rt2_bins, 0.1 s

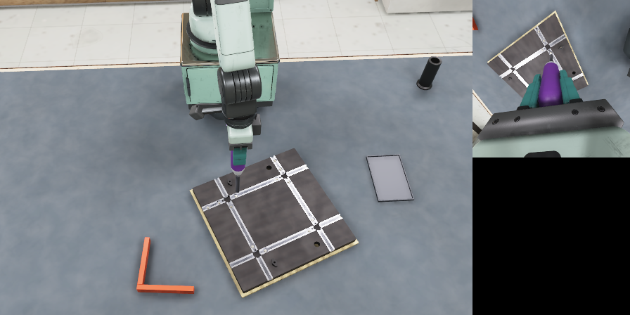R 370 7 211, 0 0 -100, -100 -4 0, 34. Camera 1001 -31 1071, -58 3 -81, 5 100 0

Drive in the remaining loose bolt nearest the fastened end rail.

0 128 128 128 128 128 128 189
